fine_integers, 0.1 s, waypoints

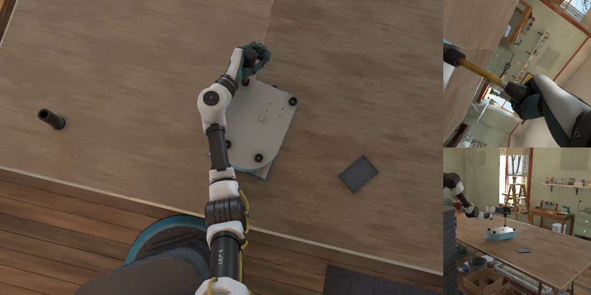R 599 -495 237, 0 -99 -17, 100 0 1, 0, tips 16 43 122, 21 49 125, 5 44 122, -13 47 121, -27 59 109. Base. Camera 191 -241 1259, 18 -6 -98, -28 -96 0
59906,-49475,23665,13397,13264,-11142,0,1570,4260,12217,2137,4903,12476,452,4389,12225,-1253,4670,12132,-2699,5939,10876,0,0,0

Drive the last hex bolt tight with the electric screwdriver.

59764,-49400,23406,13389,13278,-11164,0,2375,6158,11419,1831,2667,11323,432,4211,12065,-1257,4737,12110,-2583,5890,10913,-2,16,-1
